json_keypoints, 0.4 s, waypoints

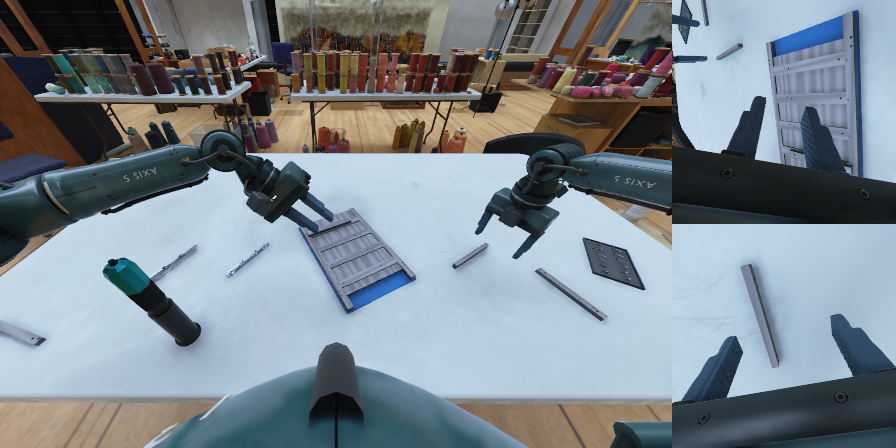R 495 -399 85, 0 1 -100, -84 -54 -1, 84. L 457 33 183, 0 -71 -71, 0 71 -71, 34. Base. Head 0 42. Camera 113 0 484, 74 0 -67, 0 -100 0
{"right": {"points": [494.6, -399.4, 204.6, 538.9, -370.4, 85.0, 451.3, -427.1, 84.3]}, "left": {"points": [457.0, 117.6, 267.6, 457.2, 51.9, 163.5, 457.3, 13.4, 202.1]}, "base": [0.0, 0.0, 0.000], "head": [0.001, 0.732]}

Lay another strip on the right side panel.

{"right": {"points": [482.9, -411.6, 190.3, 526.5, -382.5, 70.4, 439.1, -439.5, 70.2]}, "left": {"points": [457.1, 117.6, 267.5, 457.3, 52.0, 163.4, 457.4, 13.5, 202.0]}, "base": [0.1, 0.2, 0.000]}
